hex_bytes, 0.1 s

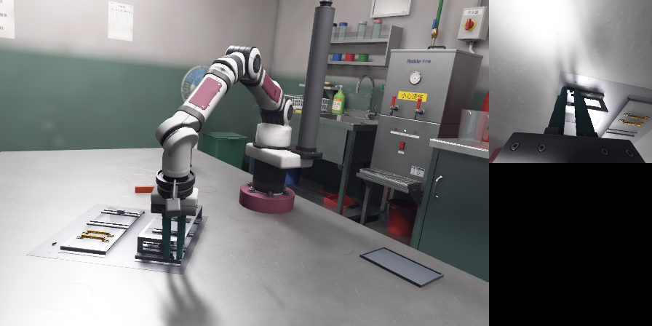R -107 347 682, -1 98 20, -100 0 -5, 13. Camera 376, 2 22 98, 100 -10 0

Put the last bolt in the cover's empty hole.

8028037EC81581D85FD6E
